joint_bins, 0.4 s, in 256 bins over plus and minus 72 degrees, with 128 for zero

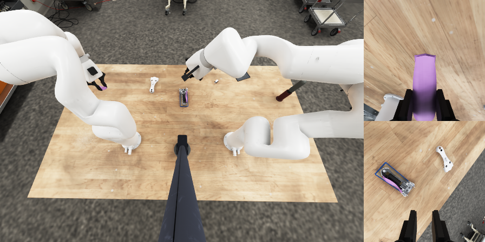R joints 77 -39 -31 148 -25 37 -75, 352 -34 291, 30 42 -86, 58 63 52, 20. L joints 2 11 -35 119 6 77 24, 383 526 139, -36 -23 -90, 83 -51 -21, 30. Camera -104 1 782, 36 1 -93, 1 -100 0

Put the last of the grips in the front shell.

124 125 128 136 128 113 136 57 131 127 139 125 133 149 97 57
